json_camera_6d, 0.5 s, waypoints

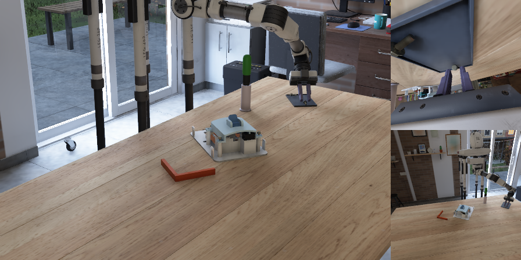R 456 -132 2341, 0 90 -44, 100 0 0, 20. Base. Camera 779, 0 -93 -37
{"arm": {"position": [0.456, -0.132, 2.341], "rotation": [-0.001, 0.438, 0.899, 1.000, -0.003, 0.002], "gripper": 0.020}, "base": [0.000, 0.000, 0.000]}

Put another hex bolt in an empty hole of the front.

{"arm": {"position": [0.456, -0.124, 2.341], "rotation": [-0.001, 0.438, 0.899, 1.000, -0.005, 0.003], "gripper": 0.020}, "base": [0.000, 0.000, 0.000]}
